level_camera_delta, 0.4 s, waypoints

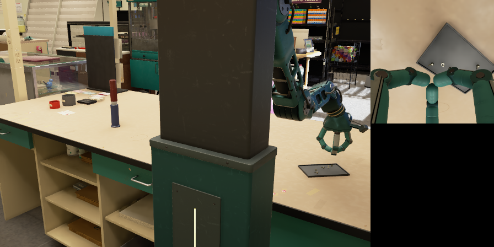R 528 490 1256, -2 100 4, -98 -1 -22, 7, tips 0 -13 135, 10 6 135, -10 6 135. Base. Camera 543, 0 28 96, 100 1 0

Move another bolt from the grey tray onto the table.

R500503500500500500505t500498501i503501502m497501502 B500500500
